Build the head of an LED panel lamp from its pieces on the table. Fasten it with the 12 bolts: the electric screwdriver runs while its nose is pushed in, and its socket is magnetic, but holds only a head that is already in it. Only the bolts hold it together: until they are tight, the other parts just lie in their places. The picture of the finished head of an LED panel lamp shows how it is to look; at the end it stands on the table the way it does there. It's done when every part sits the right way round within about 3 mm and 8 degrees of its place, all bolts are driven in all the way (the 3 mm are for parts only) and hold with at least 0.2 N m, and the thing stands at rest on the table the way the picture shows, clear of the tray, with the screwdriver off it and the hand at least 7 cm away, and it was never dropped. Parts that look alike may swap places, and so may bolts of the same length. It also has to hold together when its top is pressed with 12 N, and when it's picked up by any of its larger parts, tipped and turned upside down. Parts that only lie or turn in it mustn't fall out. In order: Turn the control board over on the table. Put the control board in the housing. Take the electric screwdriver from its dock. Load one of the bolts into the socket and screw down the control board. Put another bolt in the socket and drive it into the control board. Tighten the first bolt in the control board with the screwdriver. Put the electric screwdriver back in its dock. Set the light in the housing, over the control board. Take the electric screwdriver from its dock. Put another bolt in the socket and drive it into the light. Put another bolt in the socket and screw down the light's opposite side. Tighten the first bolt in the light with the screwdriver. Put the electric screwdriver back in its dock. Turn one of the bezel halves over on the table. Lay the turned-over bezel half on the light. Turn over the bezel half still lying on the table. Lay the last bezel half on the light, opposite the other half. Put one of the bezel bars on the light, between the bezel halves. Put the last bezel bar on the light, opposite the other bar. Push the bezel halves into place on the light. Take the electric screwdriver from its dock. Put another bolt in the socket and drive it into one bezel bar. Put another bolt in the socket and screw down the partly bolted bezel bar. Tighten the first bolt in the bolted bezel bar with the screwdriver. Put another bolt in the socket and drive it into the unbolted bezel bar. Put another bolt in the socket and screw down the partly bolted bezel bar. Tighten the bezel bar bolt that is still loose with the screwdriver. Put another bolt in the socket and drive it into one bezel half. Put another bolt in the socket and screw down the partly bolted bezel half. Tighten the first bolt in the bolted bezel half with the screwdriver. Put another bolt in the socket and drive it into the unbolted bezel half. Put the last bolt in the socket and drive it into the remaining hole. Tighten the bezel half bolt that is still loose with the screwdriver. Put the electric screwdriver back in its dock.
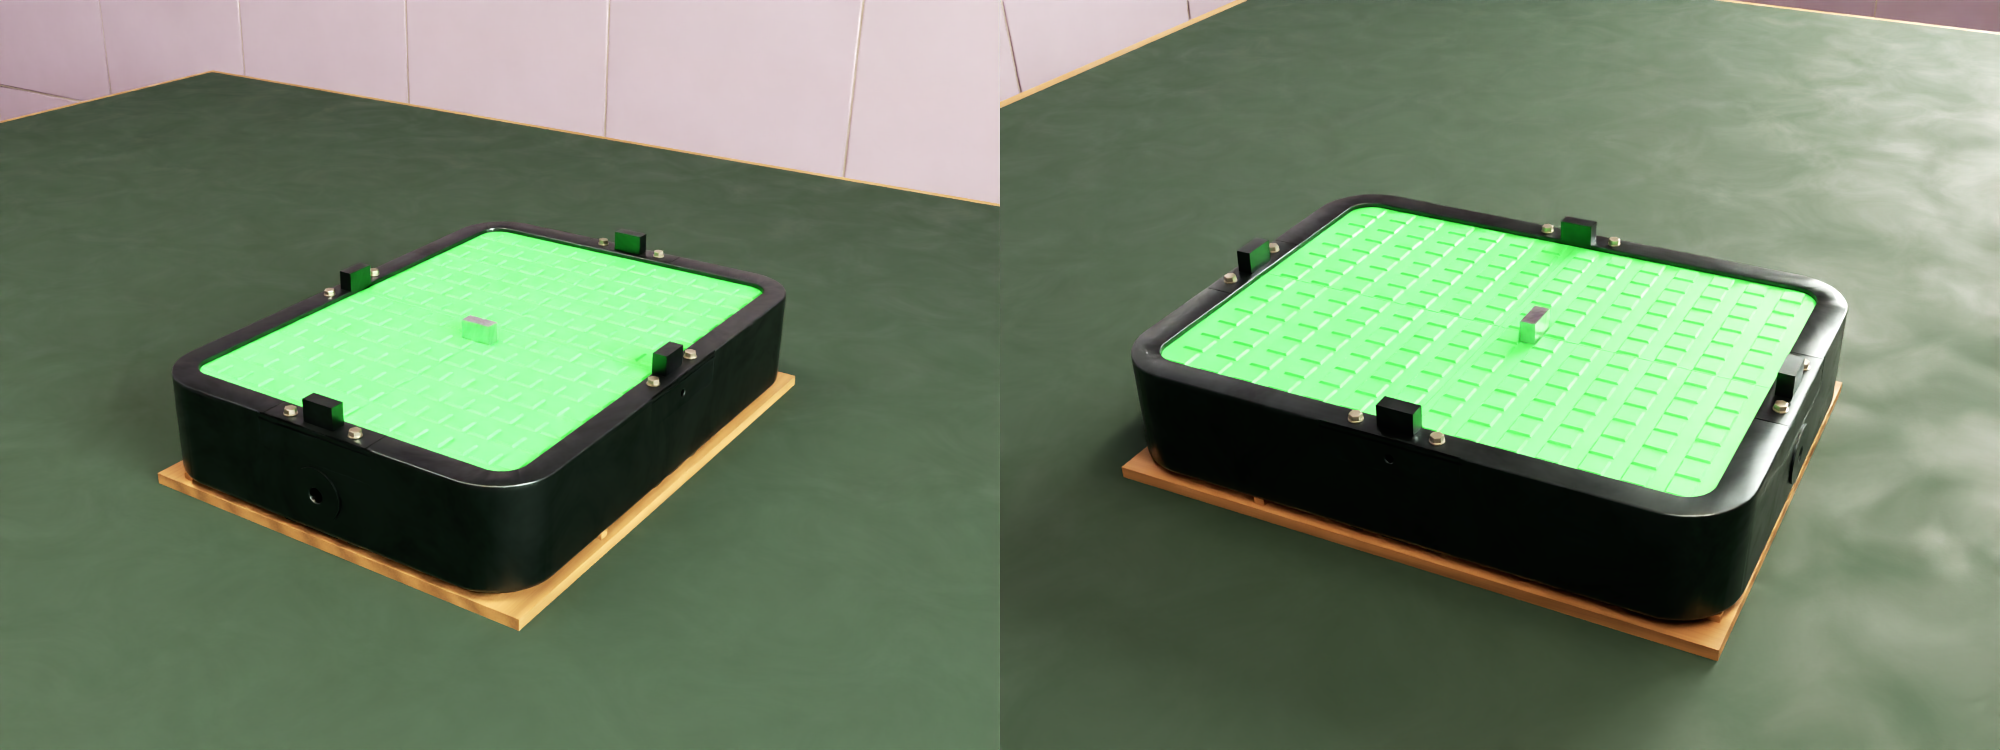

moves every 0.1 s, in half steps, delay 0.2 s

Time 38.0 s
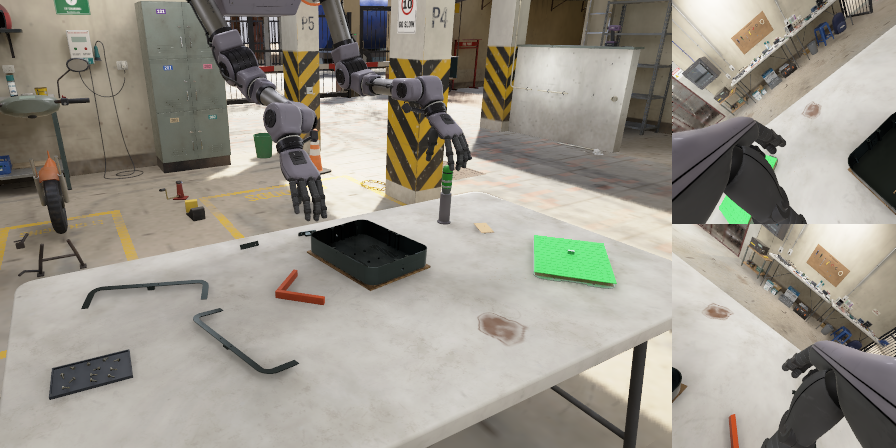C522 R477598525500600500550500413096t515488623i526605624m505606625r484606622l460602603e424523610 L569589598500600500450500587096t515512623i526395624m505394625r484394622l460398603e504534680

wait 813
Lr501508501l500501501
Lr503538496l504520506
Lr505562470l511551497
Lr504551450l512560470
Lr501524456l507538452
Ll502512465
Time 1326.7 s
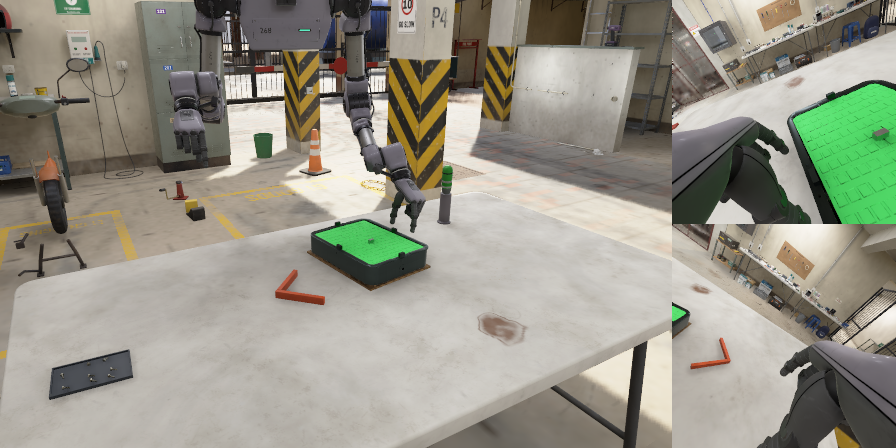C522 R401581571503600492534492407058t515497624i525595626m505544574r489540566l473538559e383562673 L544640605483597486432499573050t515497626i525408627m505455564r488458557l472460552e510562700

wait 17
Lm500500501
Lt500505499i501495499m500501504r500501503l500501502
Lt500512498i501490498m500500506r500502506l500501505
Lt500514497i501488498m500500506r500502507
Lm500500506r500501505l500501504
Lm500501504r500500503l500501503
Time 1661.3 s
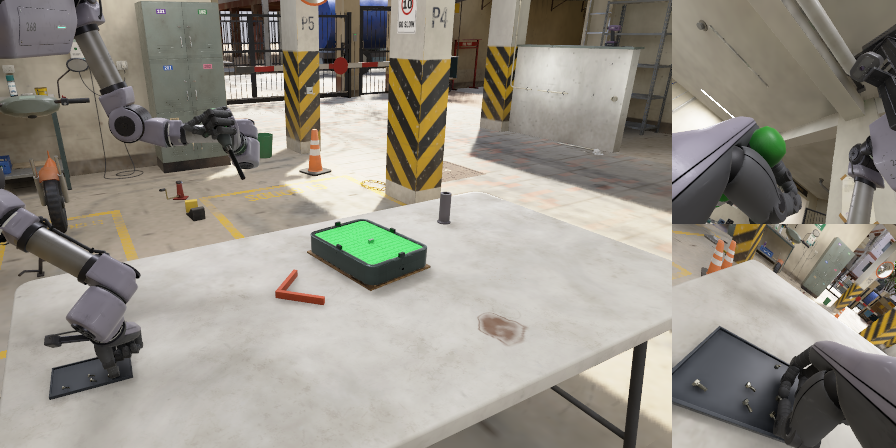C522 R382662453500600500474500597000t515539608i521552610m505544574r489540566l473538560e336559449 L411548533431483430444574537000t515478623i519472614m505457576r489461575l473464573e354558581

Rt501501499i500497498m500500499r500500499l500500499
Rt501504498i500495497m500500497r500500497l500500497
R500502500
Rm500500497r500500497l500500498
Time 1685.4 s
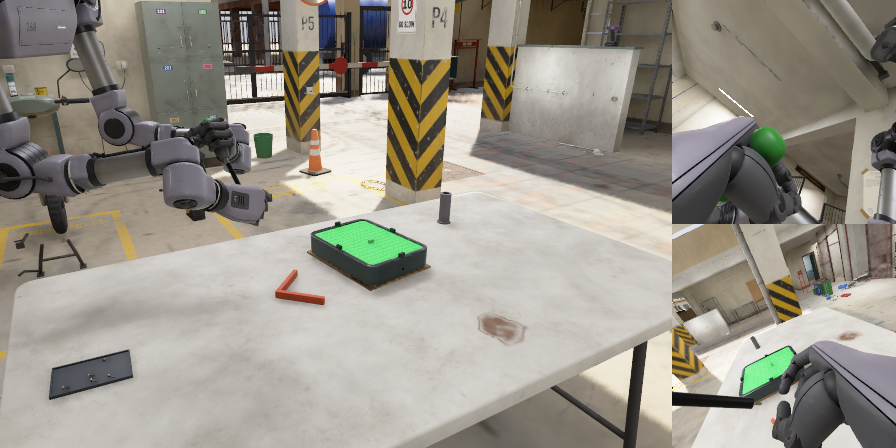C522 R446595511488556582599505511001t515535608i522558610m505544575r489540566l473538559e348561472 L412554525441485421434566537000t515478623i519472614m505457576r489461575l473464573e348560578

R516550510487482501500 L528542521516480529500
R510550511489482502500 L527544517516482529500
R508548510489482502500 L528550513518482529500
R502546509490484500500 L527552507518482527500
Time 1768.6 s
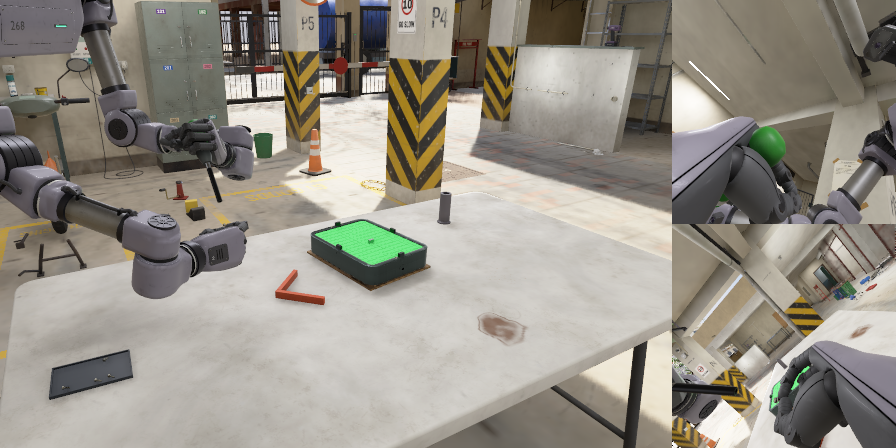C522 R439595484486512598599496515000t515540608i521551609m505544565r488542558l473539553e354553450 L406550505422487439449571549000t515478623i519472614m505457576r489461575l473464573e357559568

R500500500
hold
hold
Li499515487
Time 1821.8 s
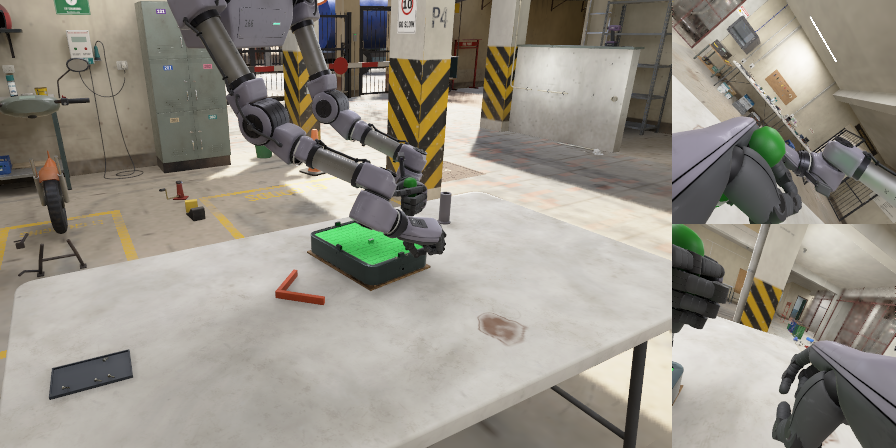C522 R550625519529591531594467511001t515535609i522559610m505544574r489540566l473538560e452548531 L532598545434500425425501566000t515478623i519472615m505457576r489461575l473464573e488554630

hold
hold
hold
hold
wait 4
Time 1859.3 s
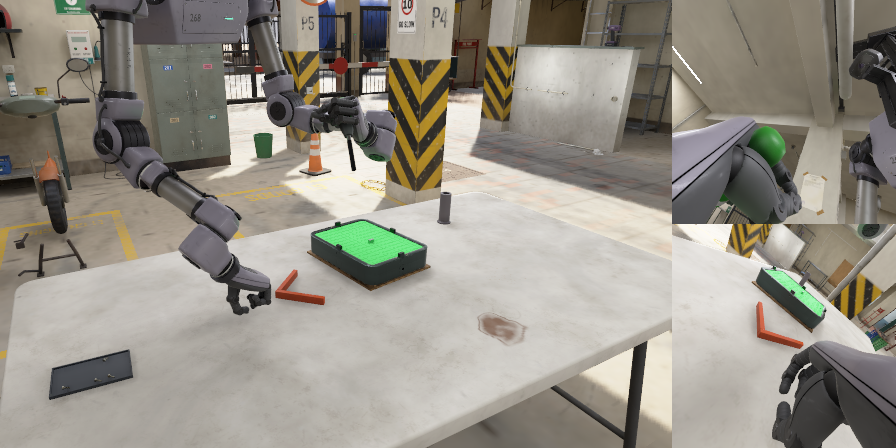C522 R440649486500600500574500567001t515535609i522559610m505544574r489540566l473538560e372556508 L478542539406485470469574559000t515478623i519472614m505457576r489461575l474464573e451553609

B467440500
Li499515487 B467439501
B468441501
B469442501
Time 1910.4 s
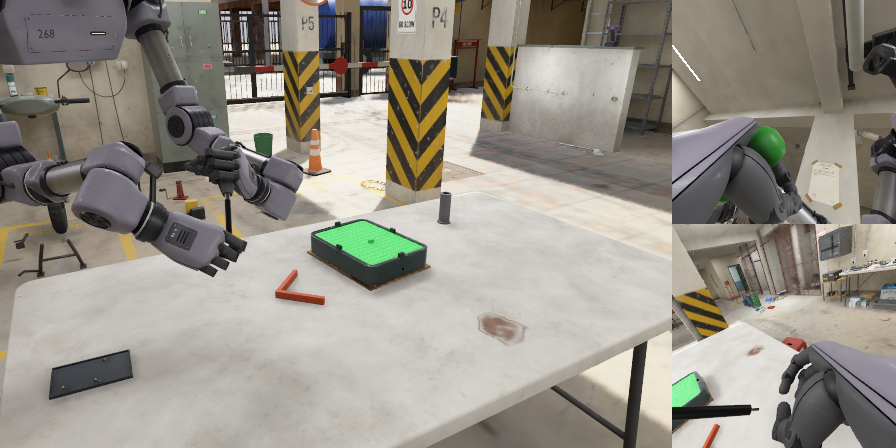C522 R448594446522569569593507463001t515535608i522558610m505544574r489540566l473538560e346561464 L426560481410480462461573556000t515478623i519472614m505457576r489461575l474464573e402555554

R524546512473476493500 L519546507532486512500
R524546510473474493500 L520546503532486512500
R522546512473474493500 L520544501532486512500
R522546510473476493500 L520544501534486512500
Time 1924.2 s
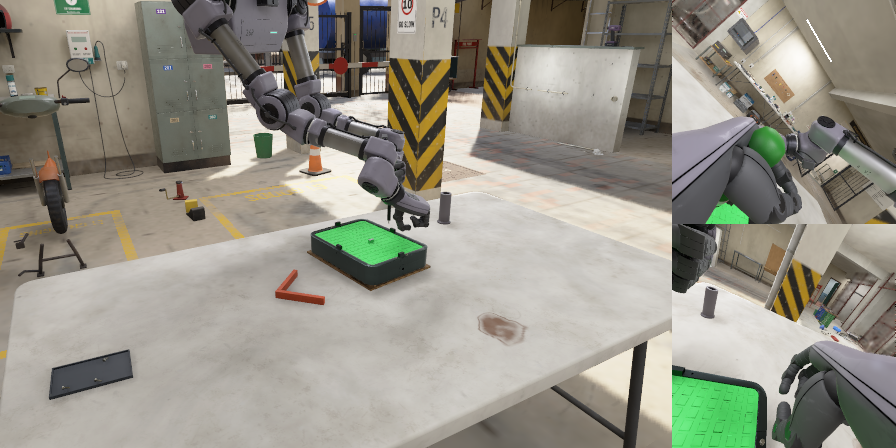C522 R545627561508598521595487527001t515535608i522558610m505544574r489540566l473538560e455548575 L522597592432501427427501568000t515478623i519472614m505457576r489461575l474464573e473562677

hold
hold
L500500500
hold
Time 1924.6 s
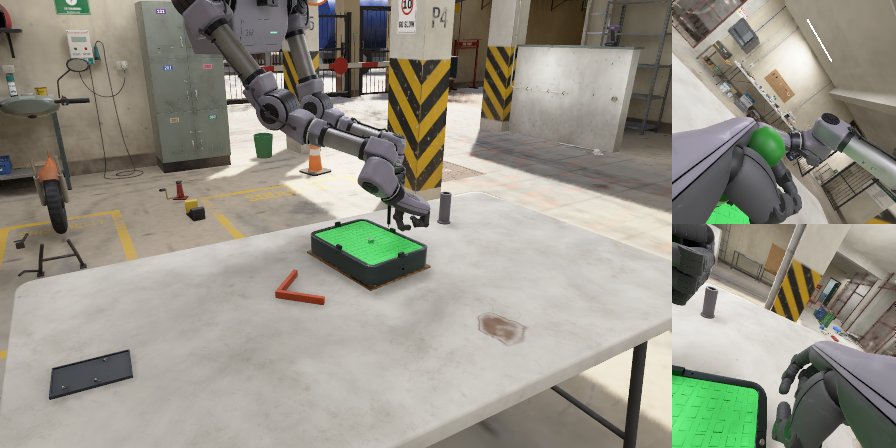C522 R545627561508598521595487527001t515535608i522558610m505544574r489540566l473538560e455548575 L523598592432501427427501568000t515478623i519472614m505457576r489461575l474464573e475562677

hold
hold
hold
hold
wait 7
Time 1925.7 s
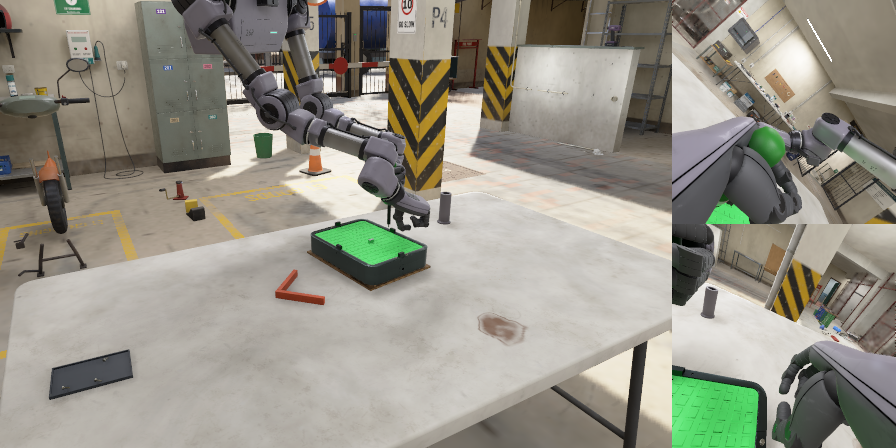C522 R545627561508598521595487527001t515535608i522558610m505544574r489540566l473538560e455548575 L522599592432501427427501568000t515478623i519472614m505457576r489461575l474464573e474562677

hold
hold
hold
hold
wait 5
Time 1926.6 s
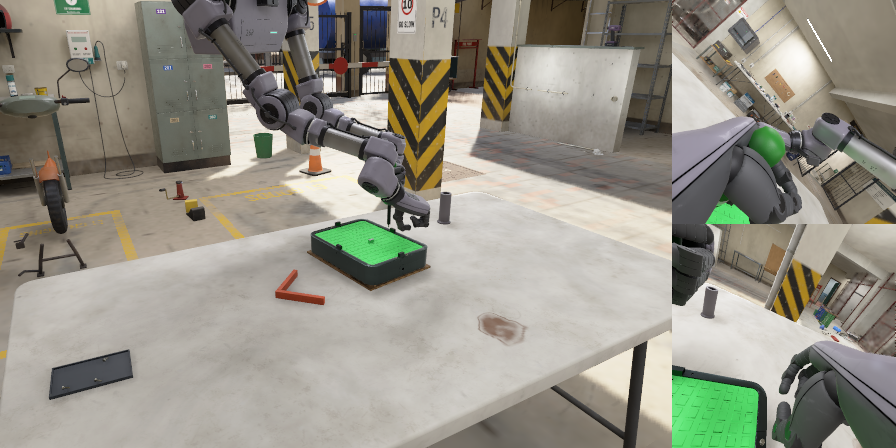C522 R545627561508598521595487527001t515535608i522558610m505544574r489540566l473538560e455548575 L522599592432501427427501568000t515478623i519472614m505457576r489461575l474464573e474562677

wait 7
Li499515487
hold
hold
Li499515487
hold
hold
hold
B501501498
B502502496
B502502496
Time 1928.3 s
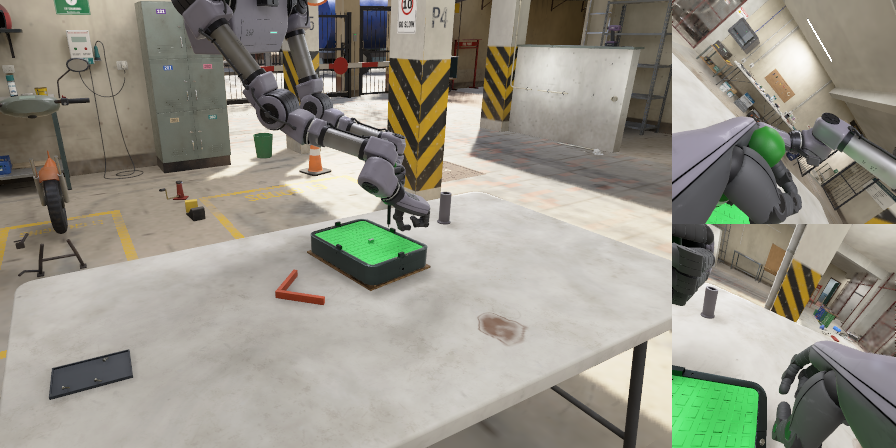C522 R545627561508598521596487527001t515535608i522558610m505544574r489540566l473538560e455548575 L522599592432501427427501568000t515478623i519472615m505457576r489461575l474464573e475562677

hold
hold
hold
hold
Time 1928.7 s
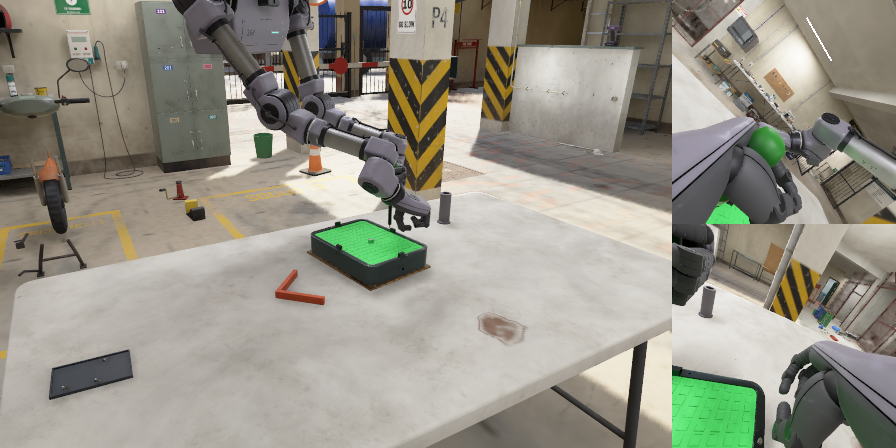C522 R545627560508598521596487526001t515535608i522558610m505544574r489540566l473538560e455548575 L523599591431501427427501569000t515478623i519472615m505457576r489461575l474464573e476562677

hold
hold
hold
hold
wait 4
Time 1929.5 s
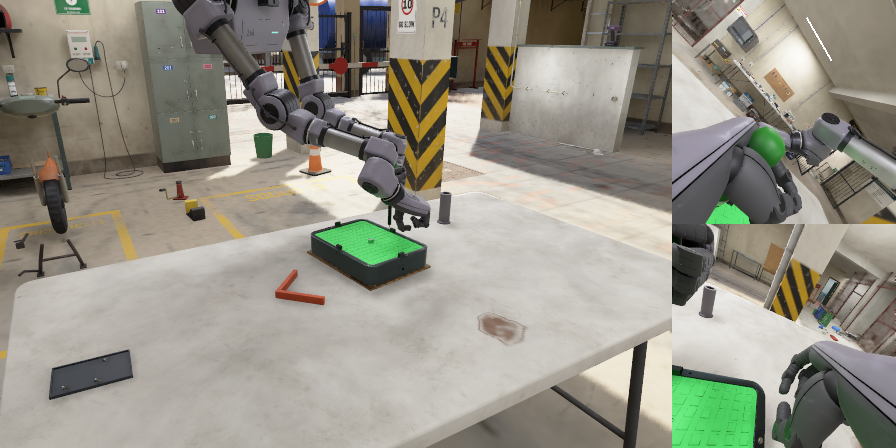C522 R545627560508598520596487526001t515535608i522558610m505544574r489540566l473538560e455548575 L523599591431501427427501569000t515478623i519472614m505457576r489461575l474464573e476562677

hold
hold
hold
hold
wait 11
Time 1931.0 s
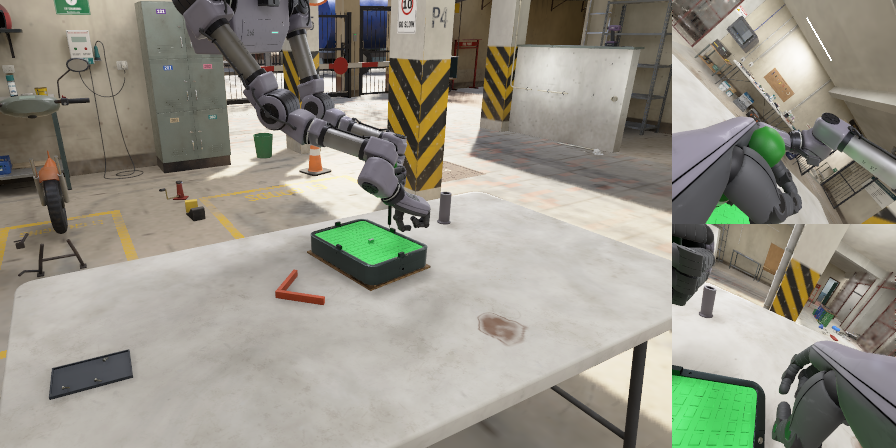C522 R545627560508598521596487526001t515535608i522558610m505544574r489540566l473538560e455548575 L523599591431501427427501569000t515478623i519472614m505457576r489461575l474464573e476562677

hold
hold
hold
hold
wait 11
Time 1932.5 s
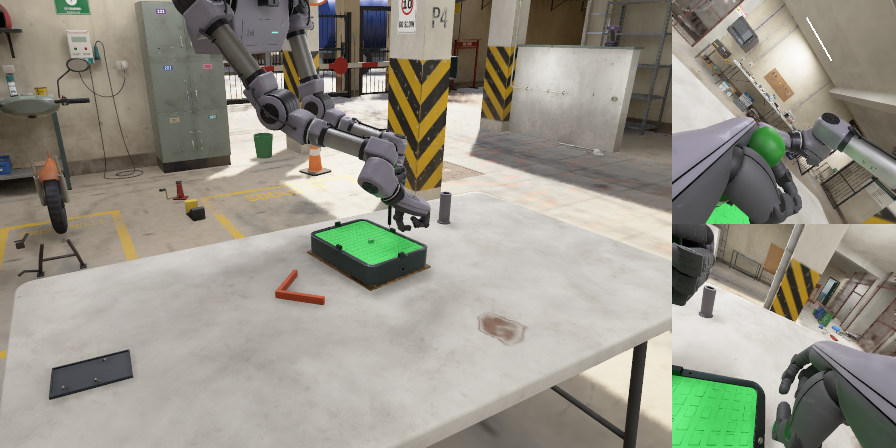C522 R545627560508598520596487526001t515535608i522558610m505544574r489540566l473538560e455548575 L523599591431501427427501569000t515478623i519472614m505457576r489461575l474464573e476562677

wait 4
B500501499
B499503497
B499504497
hold
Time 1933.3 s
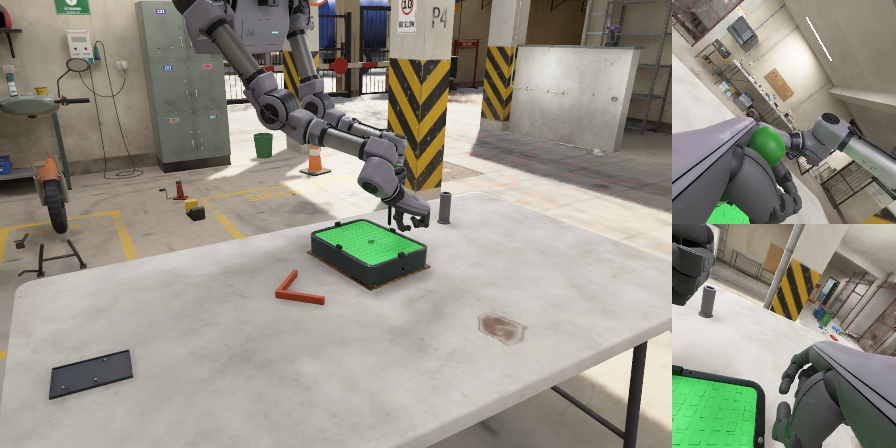C522 R545627560508598520596487525001t515535608i522558610m505544574r489540566l473538560e455548576 L523599591431501428428501569000t515478623i519472614m505457576r489461575l474464573e476562677

hold
hold
hold
hold
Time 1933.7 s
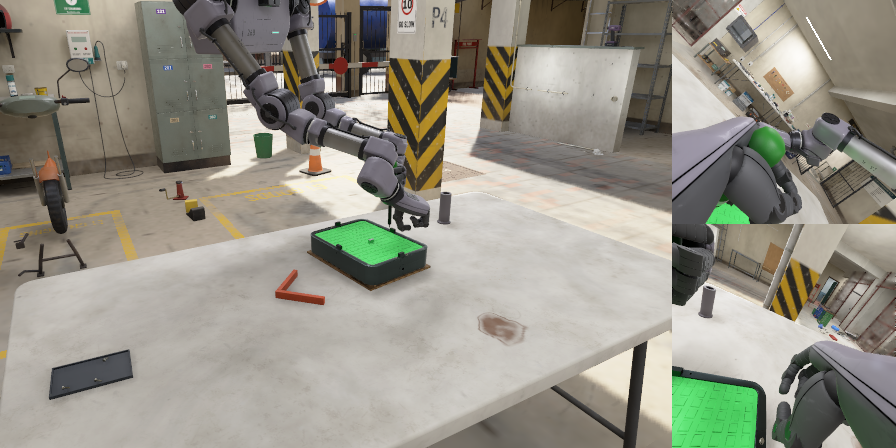C522 R545627561508598520596487525001t515535608i522558610m505544574r489540566l473538560e455548576 L523599592431501428428501569000t515478623i519472614m505457576r489461575l474464573e476562677

hold
hold
hold
hold
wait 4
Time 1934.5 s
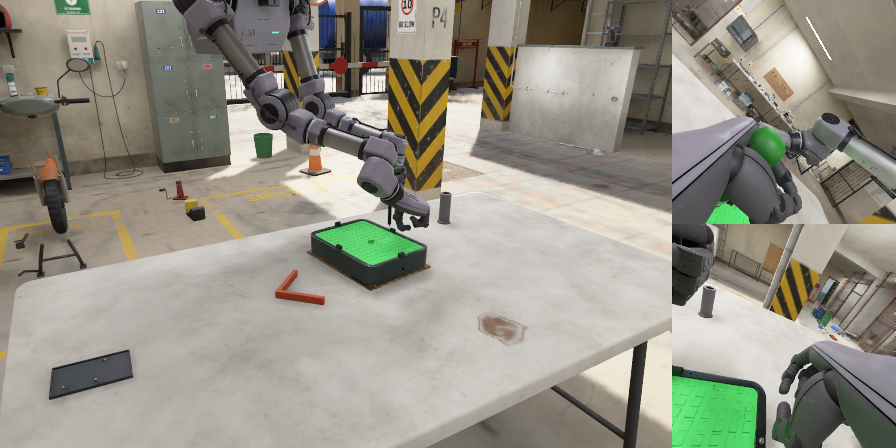C522 R545627561508598520596487525001t515535608i522558610m505544574r489540566l473538560e455548576 L523599592431501428428501569000t515478623i519472614m505457576r489461575l474464573e476562677

hold
hold
hold
hold
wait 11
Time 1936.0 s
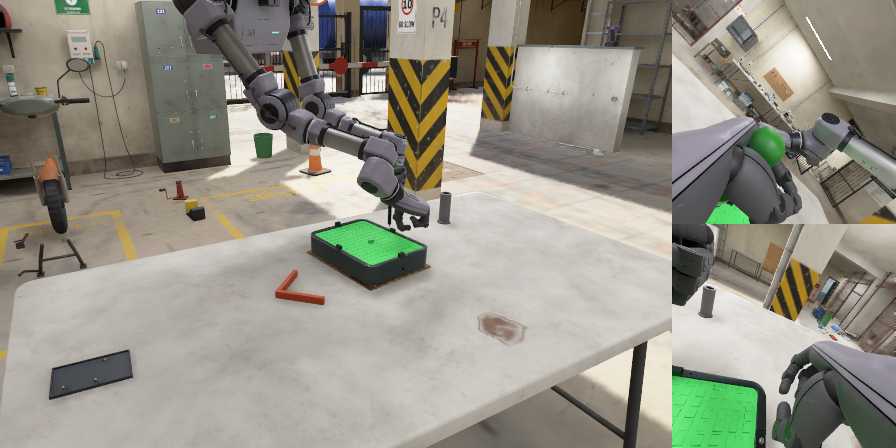C522 R545627561508598520596487525001t515535608i522558610m505544574r489540566l473538560e455548576 L523599592431501428428501569000t515478623i519472614m505457576r489461575l474464573e476562677

hold
hold
hold
hold
hold
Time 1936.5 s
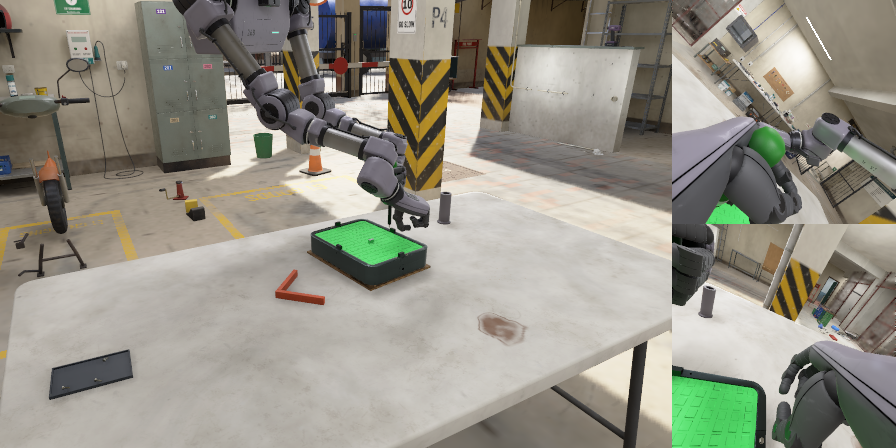C522 R545627561508598520596487525001t515535608i522558610m505544574r489540566l473538560e455548576 L523599592431501428428501569000t515478623i519472614m505457576r489461575l474464573e476562677

hold
hold
Li499515487
hold
hold
Li499515487
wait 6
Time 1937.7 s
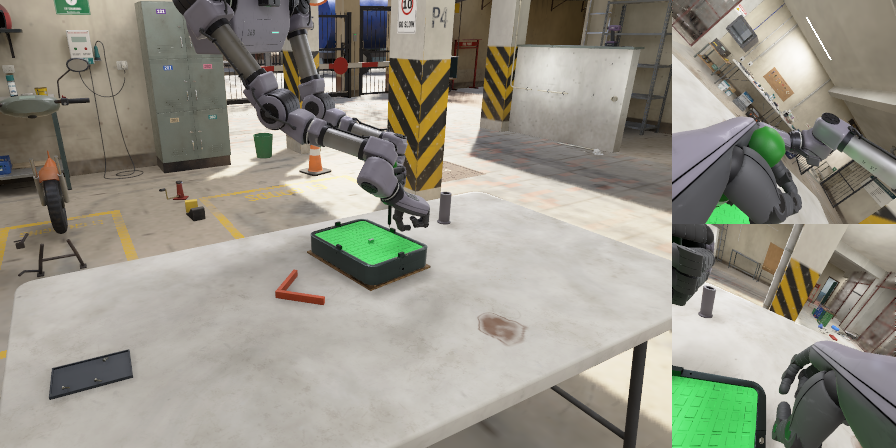C522 R545627561508598520596487525001t515535608i522558610m505544574r489540566l473538560e455548576 L523599592431501428428501569000t515478623i519472615m505457576r489461575l474464573e476562677

hold
hold
hold
B500499500
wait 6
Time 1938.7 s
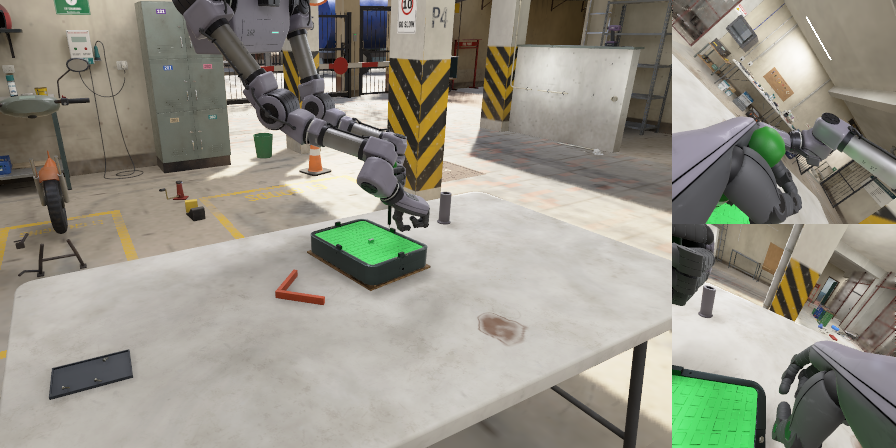C522 R545627561508598520596487525001t515535608i522558610m505544574r489540566l473538560e455548576 L523599592431501428428501569000t515478623i519472614m505457576r489461575l474464573e476562677

hold
hold
hold
hold
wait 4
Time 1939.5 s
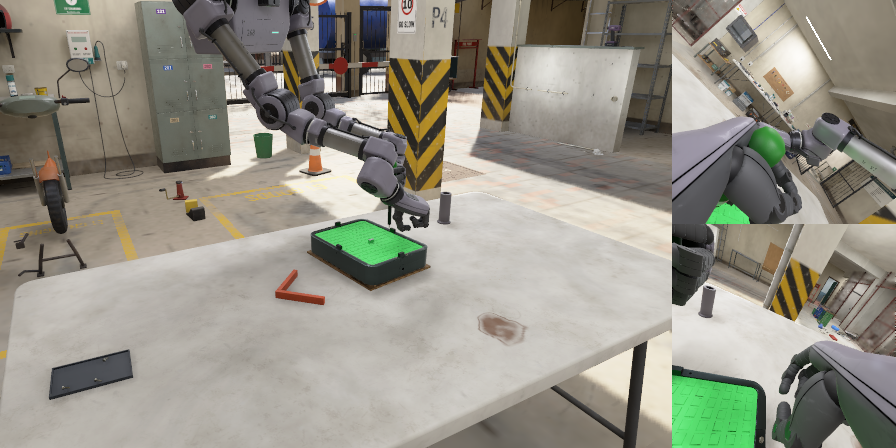C522 R545627561508598520596487525001t515535608i522558610m505544574r489540566l473538560e455548576 L523599592431501428428501569000t515478623i519472614m505457576r489461575l474464573e476562677

hold
hold
hold
hold
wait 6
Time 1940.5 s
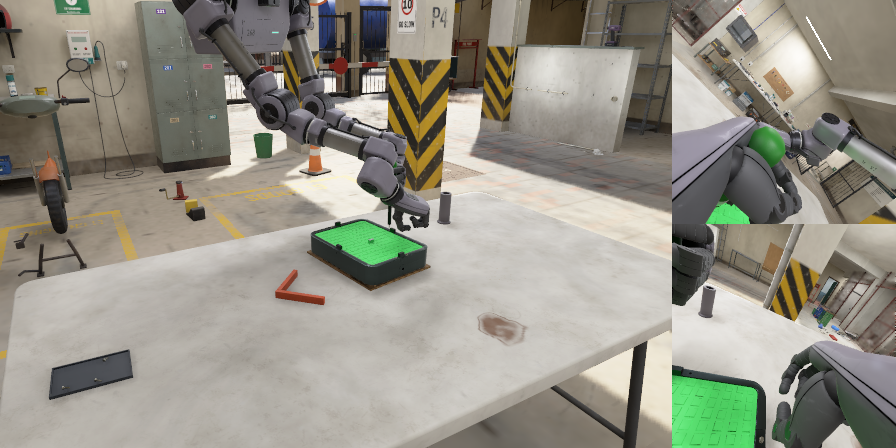C522 R545627561508598520596487525001t515535608i522558610m505544574r489540566l473538560e455548576 L523599592431501428428501569000t515478623i519472614m505457576r489461575l474464573e476562677

hold
hold
hold
hold
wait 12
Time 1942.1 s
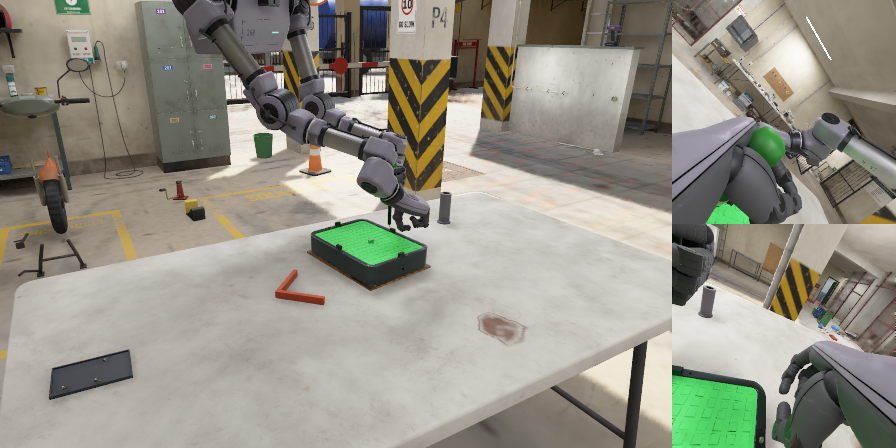C522 R545627561508598520596487525001t515535608i522558610m505544574r489540566l473538560e455548576 L523599592431501428428501569000t515478623i519472614m505457576r489461575l474464573e476562677

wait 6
R500502500 L500500500
R500506500e500506500 L500504500e500506500
R500510500e500512500 L500510500e500512500
R500512500e500514500 L500512500
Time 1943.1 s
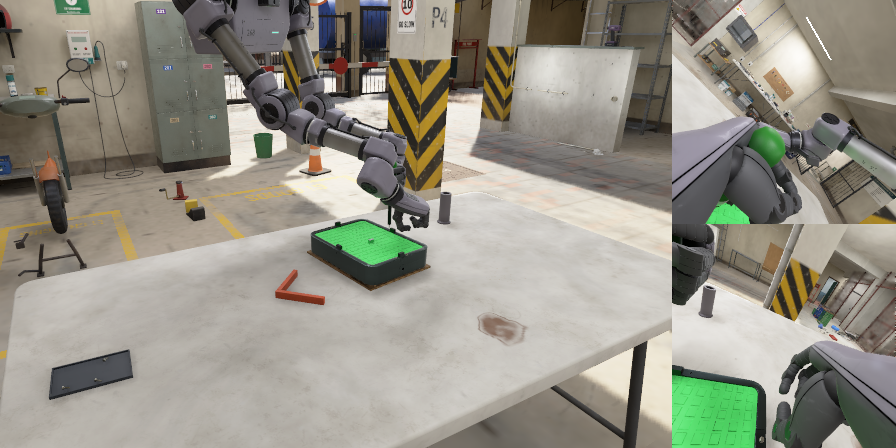C522 R545628561508598520596487525001t515535608i522558610m505544574r489540566l473538560e455548576 L523599592431501428428501569000t515478623i519472614m505457576r489461575l474464573e476562677

R500508500 L500508500
hold
hold
hold
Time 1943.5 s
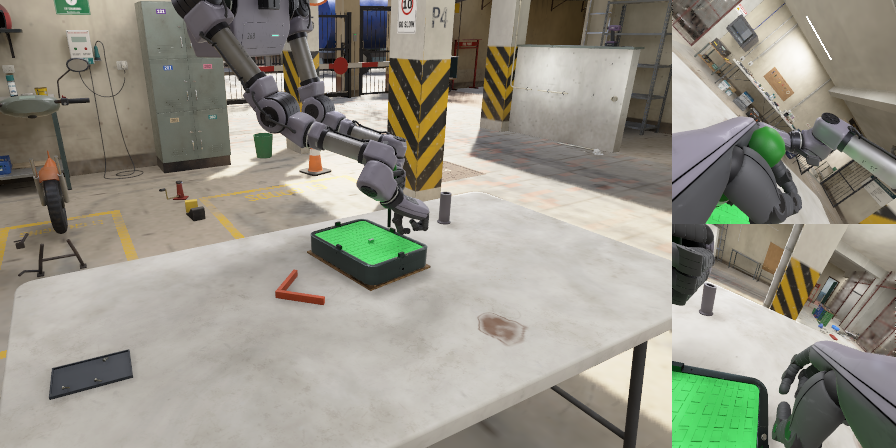C522 R545630561508598520596487525001t515535608i522558610m505544574r489540566l473538560e455550576 L523601592431501428428501569000t515478623i519472614m505457576r489461575l474464573e476564677

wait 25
B501500500
Li499515487
hold
hold
Li499515487
hold
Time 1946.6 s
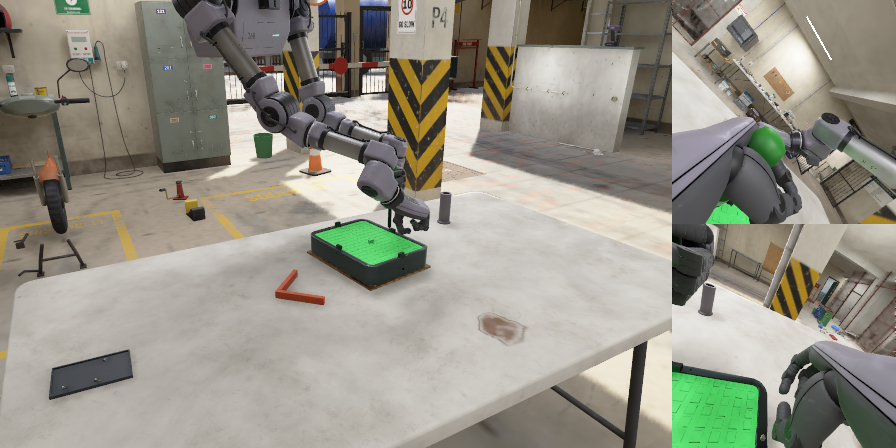C522 R545630560508598520596487525001t515535608i522558610m505544574r489540566l473538560e455550576 L523601592431501428428501569000t515478623i519472615m505457576r489461575l474464573e476564677

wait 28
R500502500 L500502500
R500506500e500506500 L500504500e500506500
R500506500 L500506500
R500504500
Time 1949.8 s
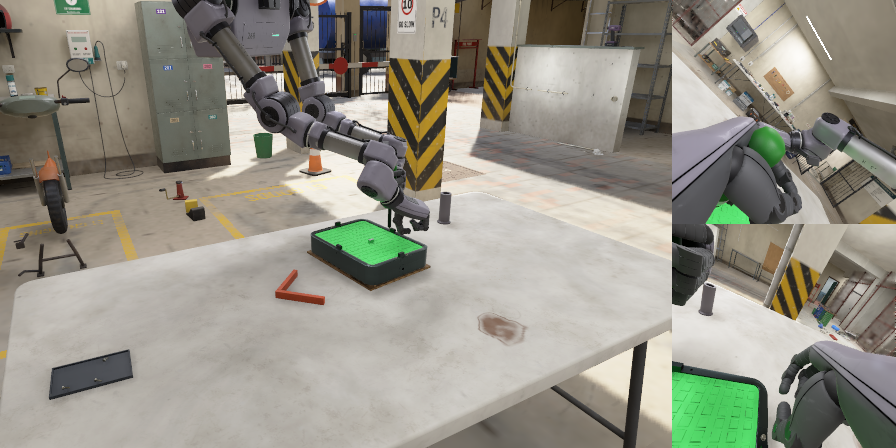C522 R545630560508598520596487525001t515535608i522558610m505544574r489540566l473538560e455550576 L523601592431501428428501569000t515478623i519472614m505457576r489461575l474464573e476564677

hold
hold
hold
hold
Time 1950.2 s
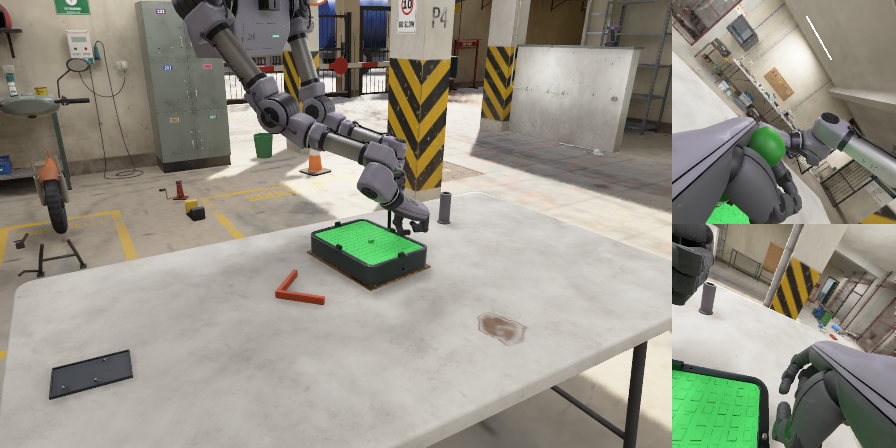C522 R545631560508598520596487525001t515535608i522558610m505544574r489540566l473538560e455551576 L523602592431501428428501569000t515478623i519472614m505457576r489461575l474464573e476564677

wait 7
R500502500e498506501 L502500500
L502502500
hold
hold
L500500500
hold
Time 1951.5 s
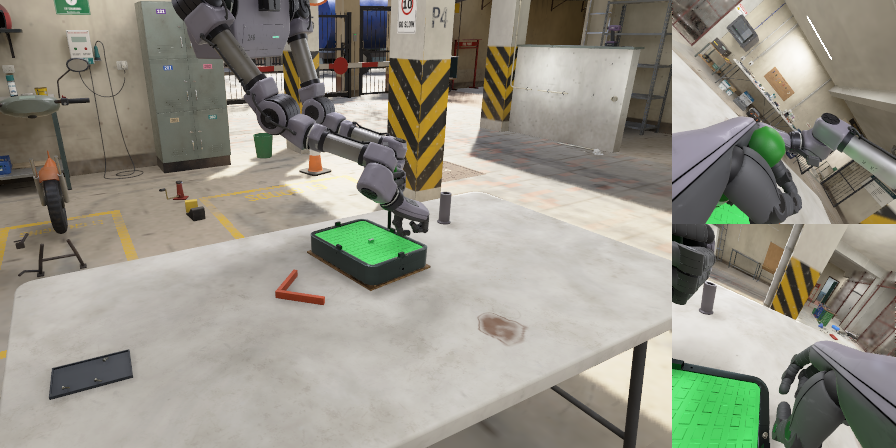C522 R545631560508598520596487525001t515535608i522558610m505544574r489540566l473538560e455551576 L523602592431501428428501569000t515478623i519472614m505457576r489461575l474464573e476565677

hold
hold
hold
hold
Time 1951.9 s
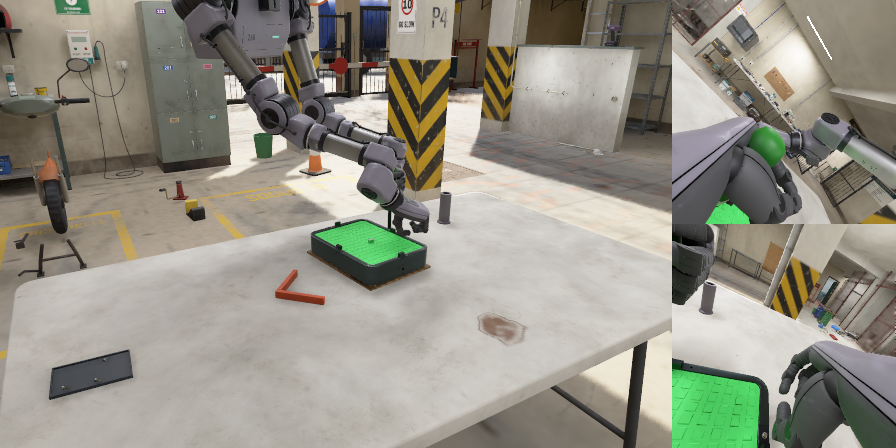C522 R545631560508598520596487525001t515535608i522558610m505544574r489540566l473538560e455551576 L523602591431501428428501569000t515478623i519472614m505457576r489461574l474464572e476565677

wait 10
L502502500
R502506500e500506500 L502506500e502506500
R502510500 L501510502
Re500510500 L500508502
hold
hold
hold
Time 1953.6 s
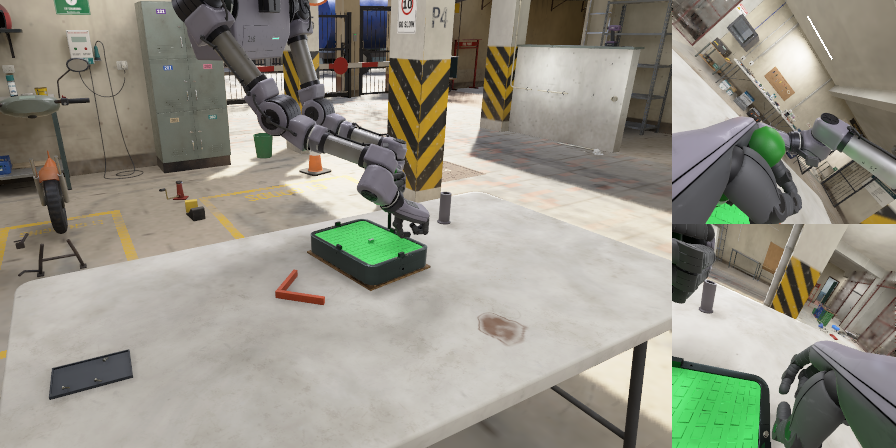C522 R545632560508598520596487525001t515535608i522558610m505544574r489540566l473538560e455553576 L523603591431501428428501569000t515478623i519472614m505457576r489461574l474464572e475567677

hold
hold
hold
hold
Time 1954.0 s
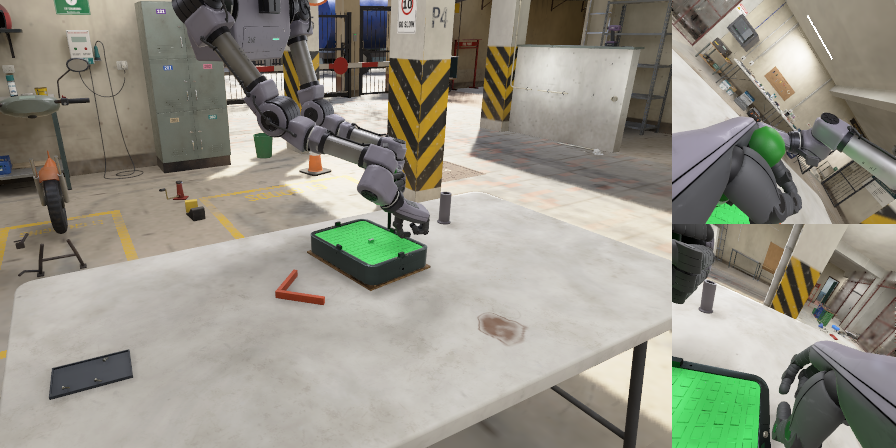C522 R545632560508598520596487525001t515535608i522558610m505544574r489540566l473538560e455553576 L523603591431501428428501569000t515478623i519472614m505457576r489461574l474464572e475567677

hold
hold
hold
hold
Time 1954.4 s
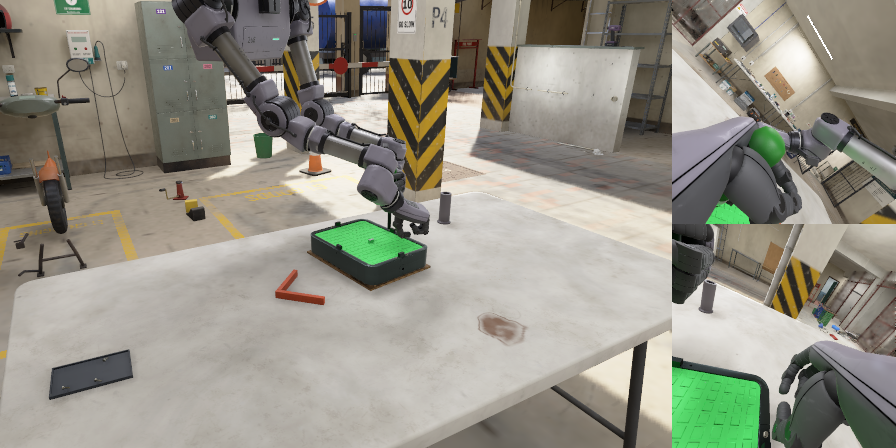C522 R545632560508598520596487525001t515535608i522558610m505544574r489540566l473538560e455553576 L523603591431501428428501569000t515478623i519472614m505457576r489461574l474464572e475567677

hold
hold
hold
hold
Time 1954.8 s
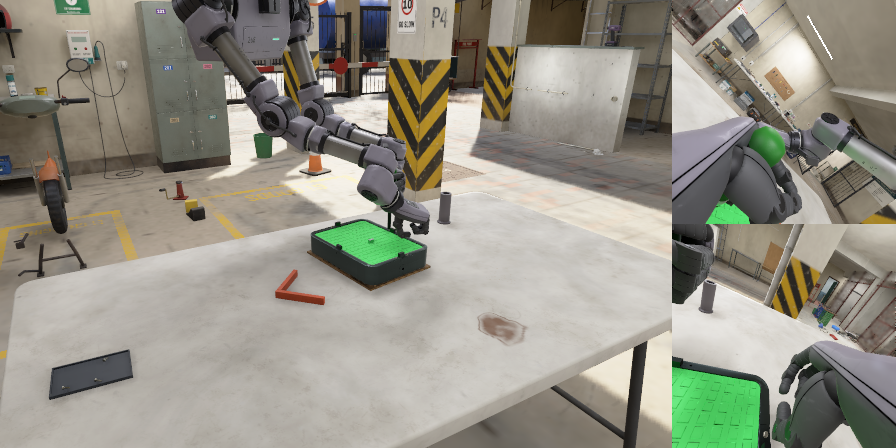C522 R545632560508598520596487525001t515535608i522558610m505544574r489540566l473538560e455553576 L523603591431501428428501569000t515478623i519472614m505457576r489461574l474464572e475567677

hold
hold
Li499515487
hold
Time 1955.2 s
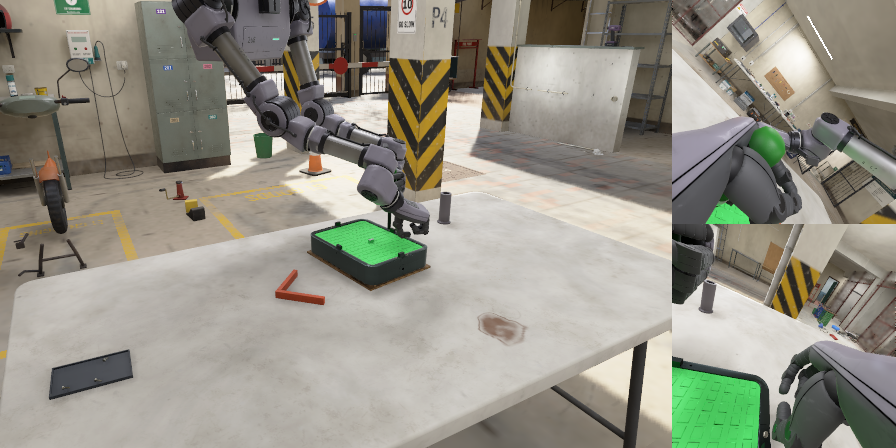C522 R545632560508598520596487525001t515535608i522558610m505544574r489540566l473538560e455553576 L523603591431501428428501569000t515478623i519472614m505457576r489461574l474464572e475567677

R500496500e500496500 L501498502
R500484500e500484500 L501488502i499515487e506482499
R500474500e500474500 L501478502e506472499
R500474500e500470500 L504470501e504470499
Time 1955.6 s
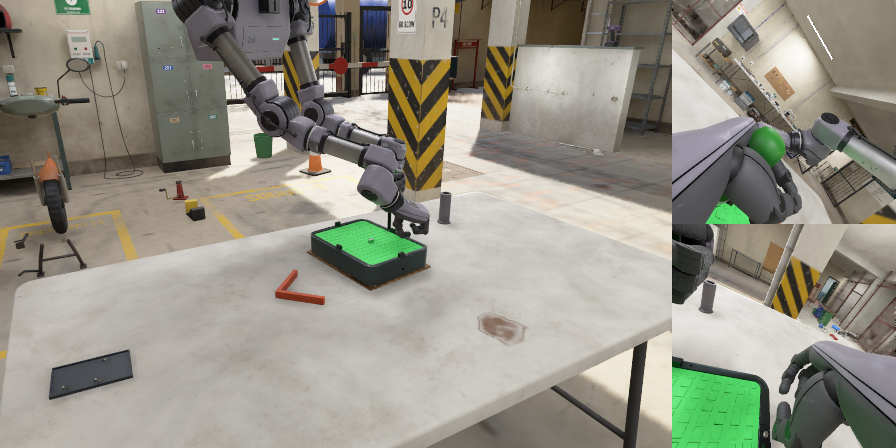C522 R545632560508598520596487525001t515535608i522558610m505544574r489540566l473538560e455552576 L522603591431501428428501569000t515478623i519472614m505457576r489461574l474464572e475565677

R500486500 L502482500
hold
hold
hold
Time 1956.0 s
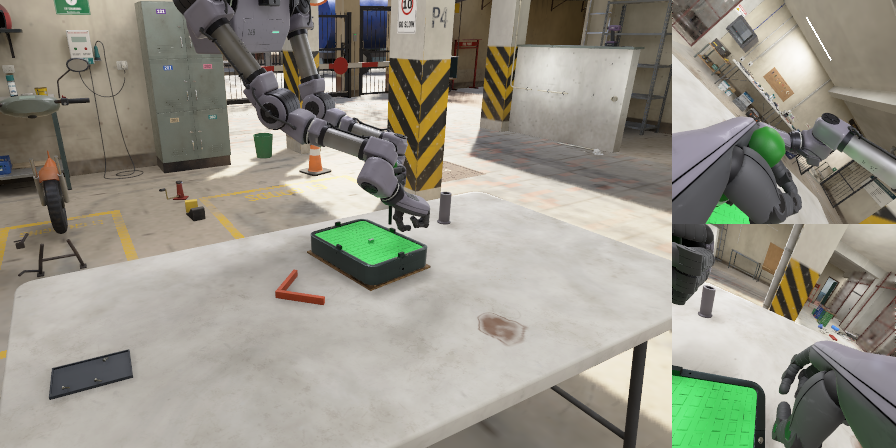C522 R545627560508598520596487525001t515535608i522558610m505544574r489540566l473538560e455548576 L523598592431501428428501569000t515478623i519472615m505457576r489461574l474464572e476561677

hold
L500500498
hold
hold
hold
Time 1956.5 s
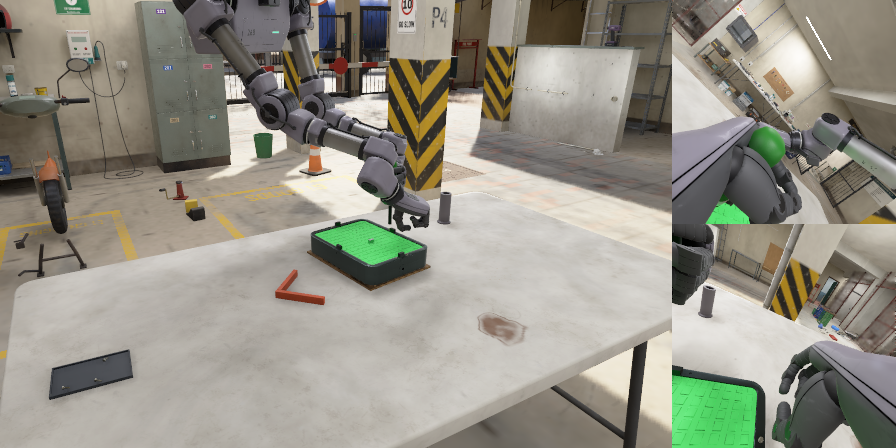C522 R545627560508598520596487525001t515535608i522558610m505544574r489540566l473538560e455548576 L523599592431501428428501569000t515478623i519472615m505457576r489461574l474464572e476562677

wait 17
R500500498 L500496500
R497500495500502502500 L501492502
R489500487501506504500 L501488502
R477502478502512509500 L500484502499502498500
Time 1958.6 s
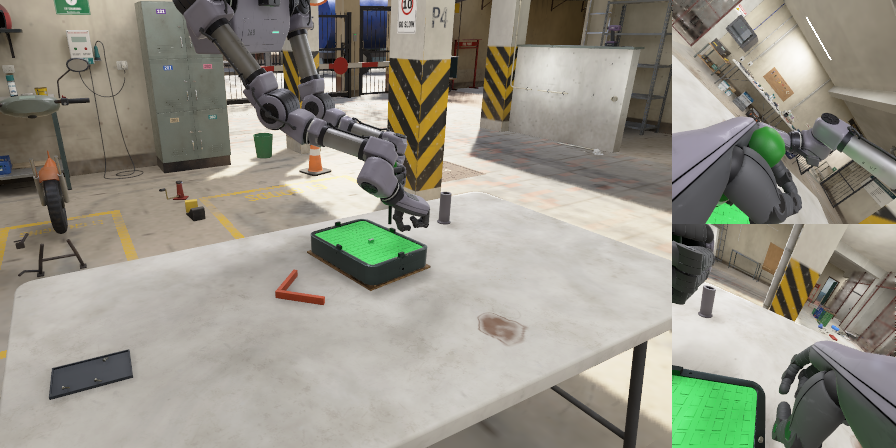C522 R545627560508598520596487525001t515535608i522558610m505544574r489540566l473538560e455548576 L523598592431501428428501569000t515478623i519472614m505457576r489461574l474464572e475562677

R461504464503518513500 L496482501495502497500
R448504452504522517500 L495482503495504497500
R439504444505526520500 L495484505495504497500
R438504440505530522500 L497482503493504496500
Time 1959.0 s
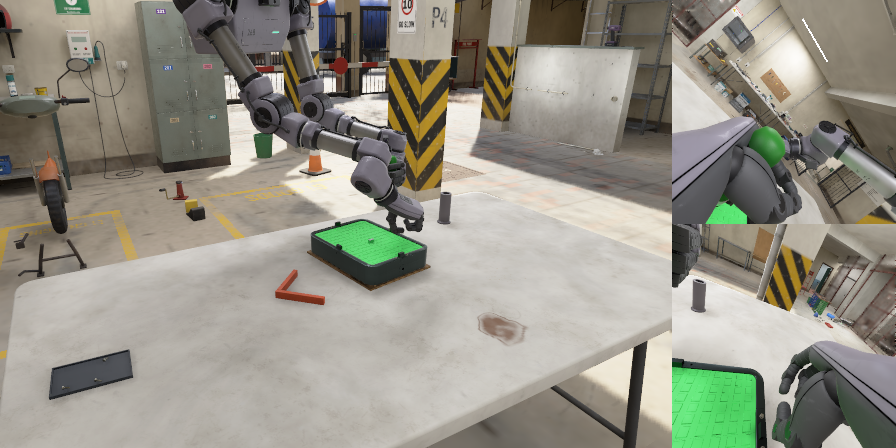C522 R537628553501598522599496513001t515535608i522558610m505544574r489540566l473538560e448552575 L522594592430500429429504570000t515478623i519472614m505457576r489461574l474464572e475562678

R440504440505530522500 L495482503493504496500
R442506443504530519500 L493482502493504496500
R442506443504532519500 L493484502493504496500
R438508444504534519500 L493484504493504496500
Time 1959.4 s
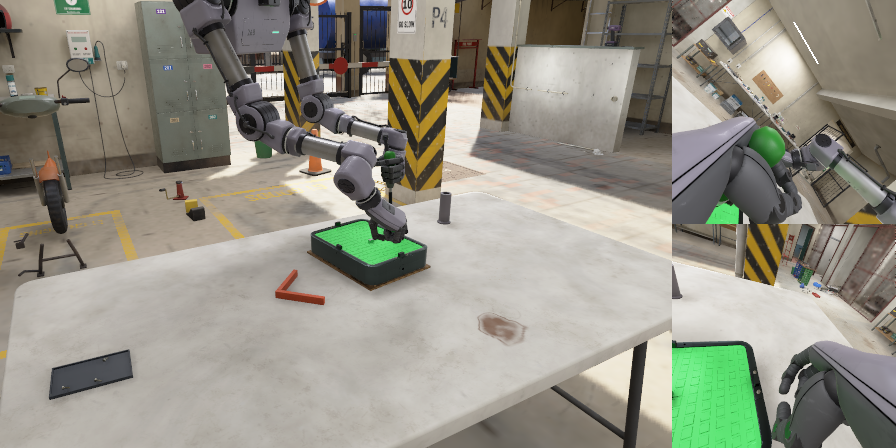C522 R524629541492596527599510491001t515535608i522558610m505544574r489540566l473538560e440556572 L521591593428497431431510572000t515478623i519472614m505457576r489461574l474464572e475562679

R441506445502532517500 L495484505493504496500
R442506449502532517500 L495484505493504496500
R443504447503534515500 L495486503493504496500
R442504449503534515500 L495484503493504496500
